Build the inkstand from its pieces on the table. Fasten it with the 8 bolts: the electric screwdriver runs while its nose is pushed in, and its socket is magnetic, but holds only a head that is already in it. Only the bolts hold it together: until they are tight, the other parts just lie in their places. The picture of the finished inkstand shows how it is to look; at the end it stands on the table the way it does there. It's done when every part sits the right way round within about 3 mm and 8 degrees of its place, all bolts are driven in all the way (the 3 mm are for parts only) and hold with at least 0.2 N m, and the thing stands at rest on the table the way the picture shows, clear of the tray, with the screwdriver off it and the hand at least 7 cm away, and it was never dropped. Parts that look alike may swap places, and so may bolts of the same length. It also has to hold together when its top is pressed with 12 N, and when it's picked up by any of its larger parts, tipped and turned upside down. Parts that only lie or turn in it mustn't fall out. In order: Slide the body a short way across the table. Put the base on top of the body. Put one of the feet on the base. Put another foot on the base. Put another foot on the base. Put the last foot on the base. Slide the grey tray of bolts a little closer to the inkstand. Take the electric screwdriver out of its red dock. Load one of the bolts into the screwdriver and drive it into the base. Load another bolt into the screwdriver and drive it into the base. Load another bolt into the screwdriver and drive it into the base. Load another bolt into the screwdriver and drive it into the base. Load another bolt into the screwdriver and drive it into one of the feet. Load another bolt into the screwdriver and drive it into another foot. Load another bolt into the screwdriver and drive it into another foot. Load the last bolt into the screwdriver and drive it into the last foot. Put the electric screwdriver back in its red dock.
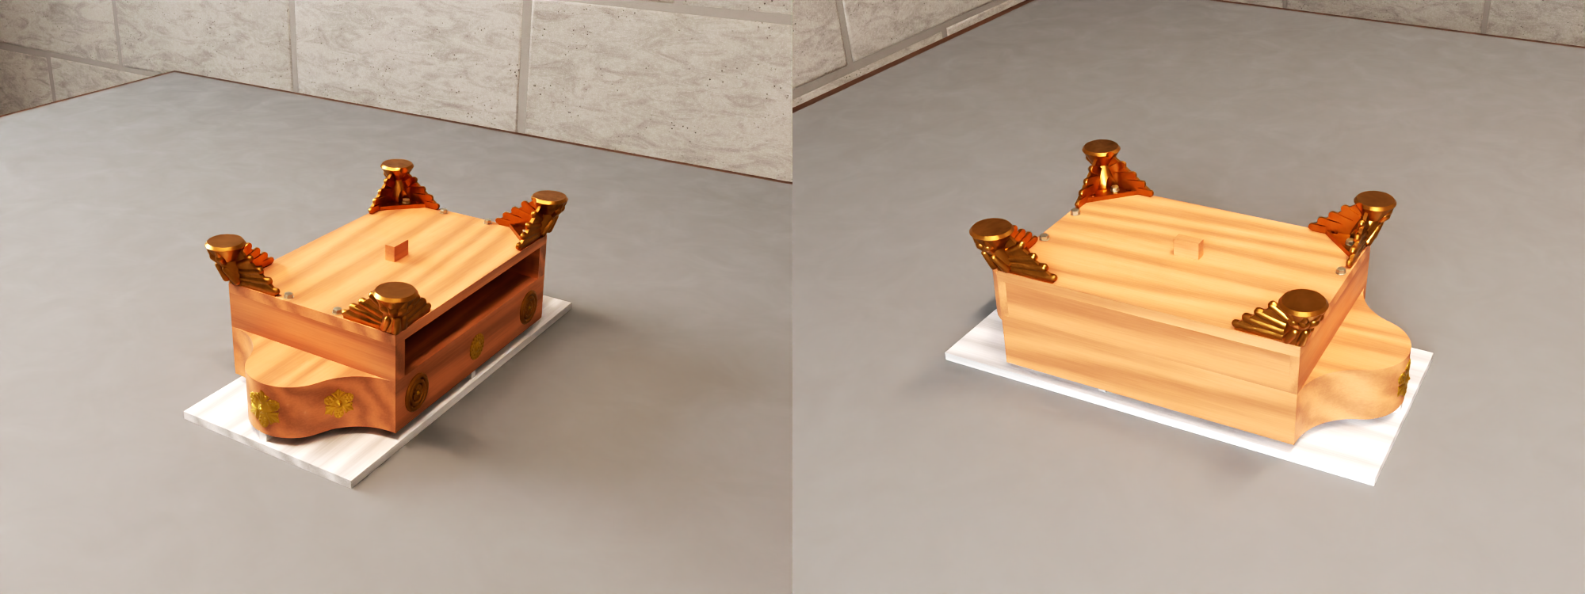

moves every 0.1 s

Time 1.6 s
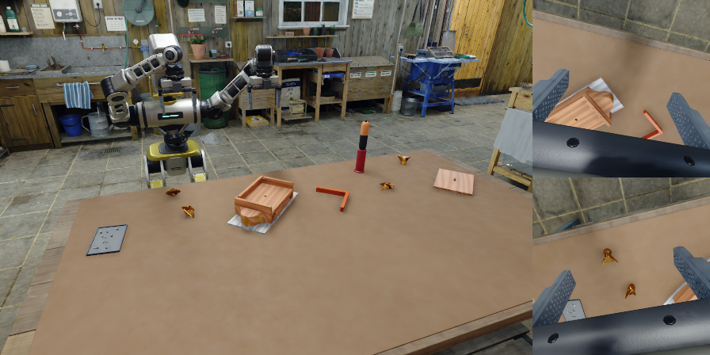C526 R414585573500600500595500532110e350562580 L499586594501600500595500531110e487555661

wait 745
R500501500 L500501500
Re497496496 Le503495502
hold
Re495492493 Le505490504
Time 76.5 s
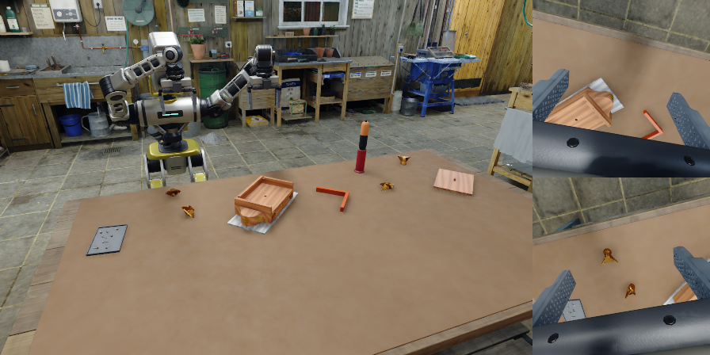C526 R414585573500600500595500532110e350561579 L499586594500600500595500531110e487554662

Re495491492 Le506489505
Re494488491 Le507486505
Re495489492 Le507487505
Re495489492 Le507487504
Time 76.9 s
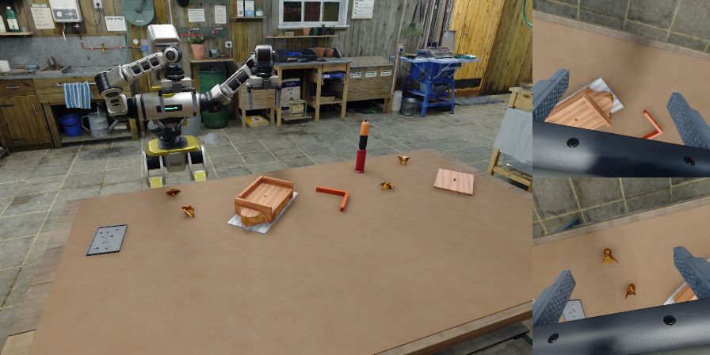C526 R414585573500600500595500531110e347557576 L499586594501600500595500532110e490548664

Re495489493 Le506487504
Re495488493 Le506486503
Re496489493 Le506486503
Re497489494 Le505487503
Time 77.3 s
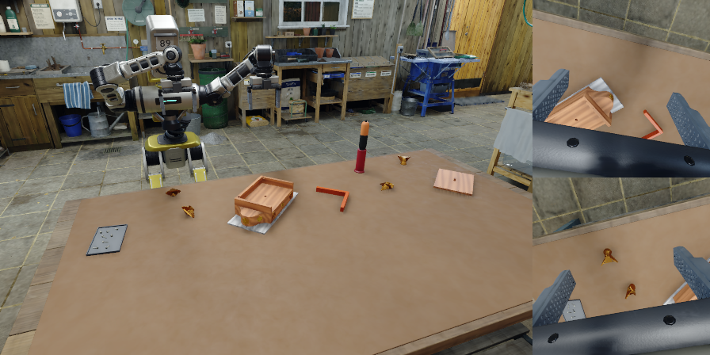C526 R414585573500600500595500532110e345552573 L499586594501600500595500531110e493543665

Re497490495 Le504489502
Le504490502
R500499500 L500499500
Re499495497 Le502493501
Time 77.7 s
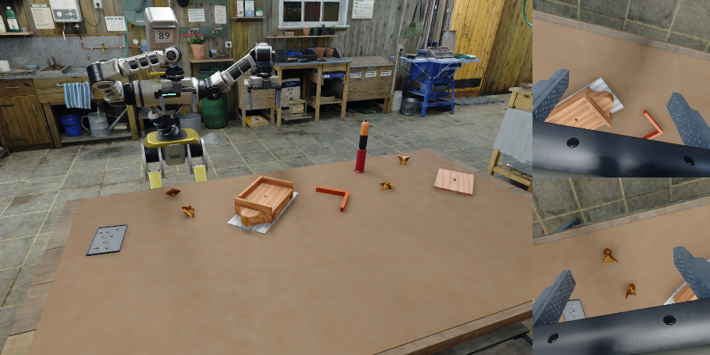C526 R414585572500600500595500531110e344548571 L499586594501600500595500531110e494538666

hold
L500499500
hold
hold
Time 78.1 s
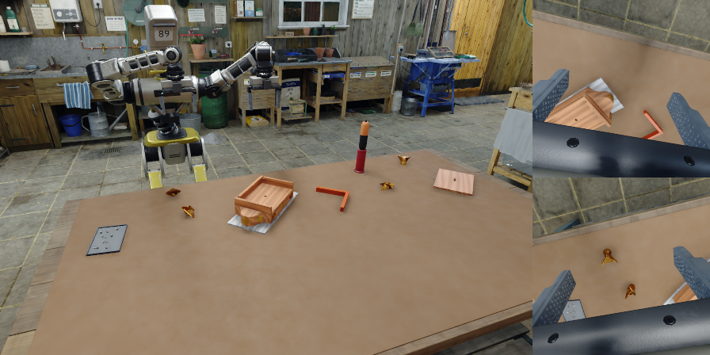C526 R414585572500600500595500532110e344547571 L499586594500600500595500531110e495537666

hold
hold
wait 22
L501499500498500500500
L503498499496500501500
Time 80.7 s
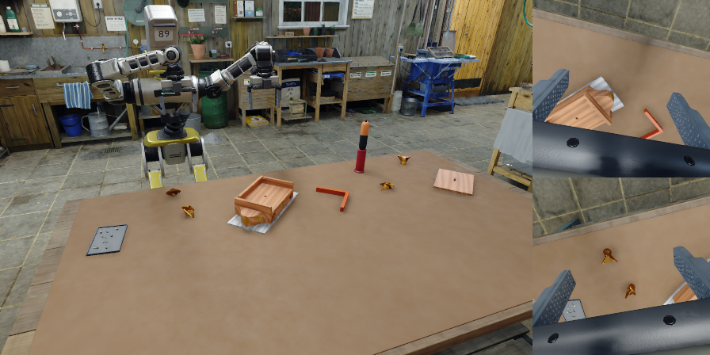C526 R414585572500600500595500532110e344547571 L499586594500600498595500531110e495537667

L504497498494501501500
L505496497493501501500e503503511
L506496498491501502500
L507494497489501502500e505507516
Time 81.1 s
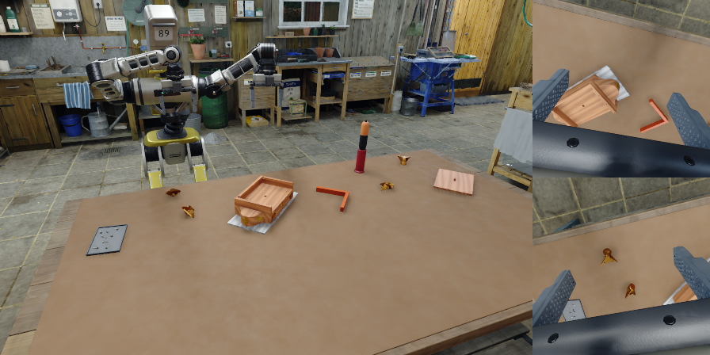C526 R414585572500600500595500532110e344547571 L501584593498599486595506530110e496539671

L507493496487501502500
L507492495485501502500e505511519
L508491494484502502500
L508488493482503502500e506518520
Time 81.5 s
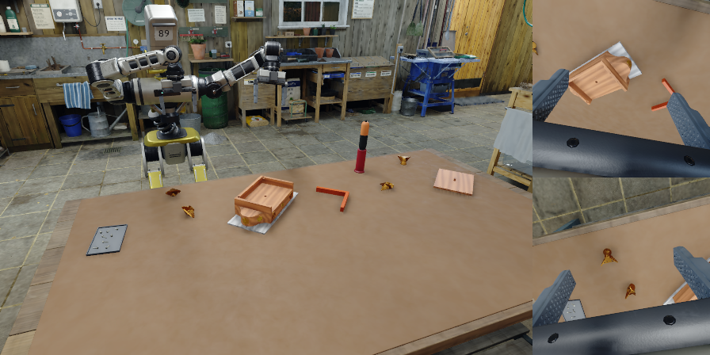C526 R414585573500600500595500532110e344547571 L505580591494593464596515525110e499545679

L507487491480503502500
L506484490478503502500e507525520
L505482489476503502500e506527519
L503479488474504501500
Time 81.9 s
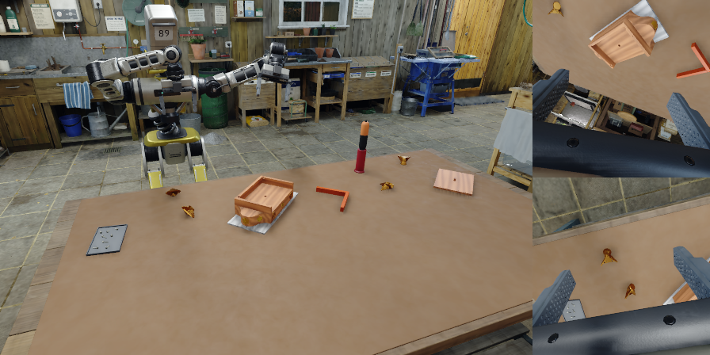C526 R414585573500600500595500532110e344547571 L507573586489576435596525513110e502555688

L501475487473504501500e506535513
L499470486472505501500
L495466486470505501500
L493462487468505500500
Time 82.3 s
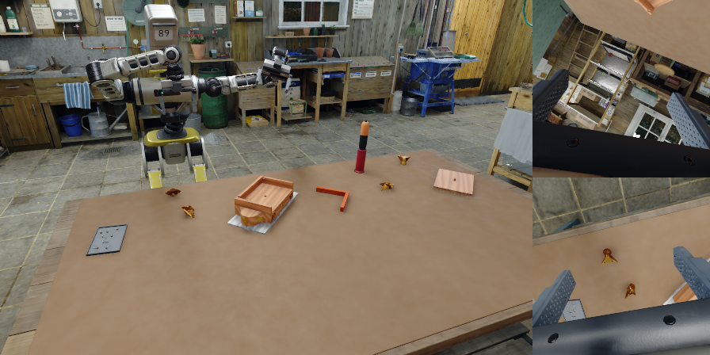C526 R414585573500600500595500532110e344547571 L506559581483541411596528494110e504571691

L491457487466504497500e503542492
L491456485465502490500e502541485
L493460482466497479500e502532482
L497470483471492469500e501520486
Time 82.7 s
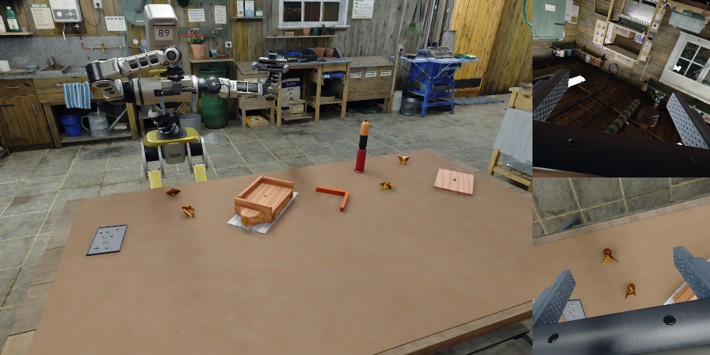C526 R414585572500600500595500532110e344547571 L502542574486497401599500486110e505586686

L496476486476489463500
L491479490479488461500
L484483493480489459500
L477485497480490457500e500503495
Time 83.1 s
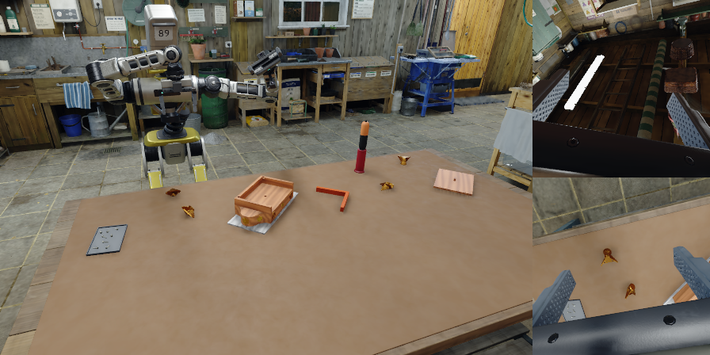C526 R414585573500600500595500532110e344547571 L497533570492471405581442511110e505589683

L471489500481491456500e500499499
L467494502482492456500
L464499502483493455500
L464503501482494455500
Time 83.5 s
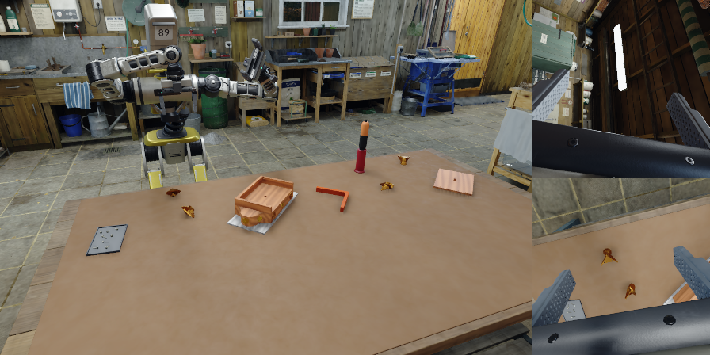C526 R415585572500600500595500532110e344547571 L484531571480456412535413535110e506588682

L467503500482495458500e502498492
L470504497482496463500
L471506494483497466500e502500483
L469507493484498467500
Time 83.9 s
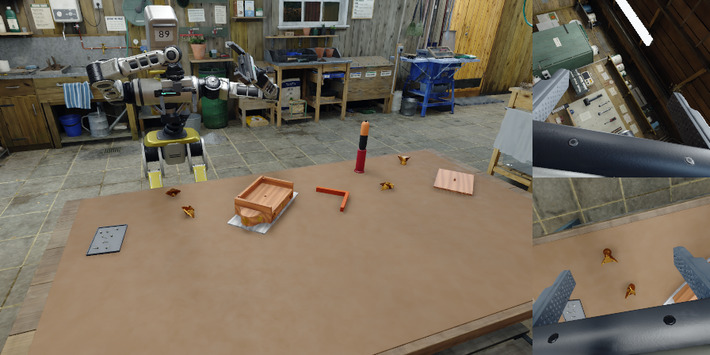C526 R415585572500600500595500532110e344547571 L469533569456452424477425562110e506588677

L467511494485500467500
L466517493485501467500e501492483
L466521493485501466500
L466524495486502465500e501488484
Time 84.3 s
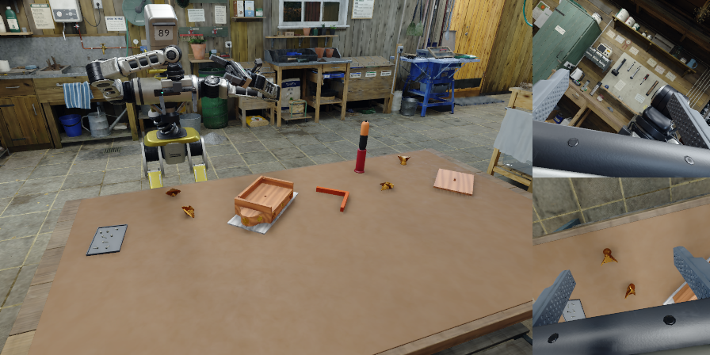C526 R415584573500600500595500532110e344547571 L456539567436461434450456574110e507585669

L468529495487504465500e500486485
L472532496487504465500e500484486
L476536496488505465500e499483487
Re500503501 L482539496489506465500e499484488
